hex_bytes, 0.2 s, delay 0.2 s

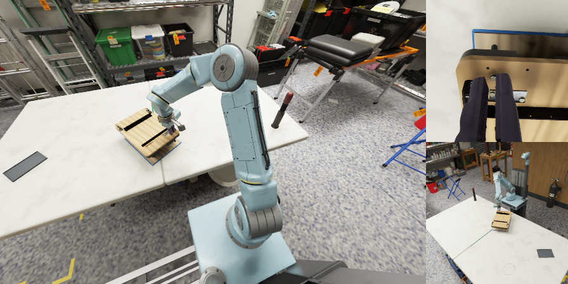R -205 520 478, 0 100 0, -42 0 -91, 9. Base. Camera 637, 0 78 62, 100 0 0

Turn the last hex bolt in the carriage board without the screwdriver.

7F880580A7FF7FF871DEB800800800
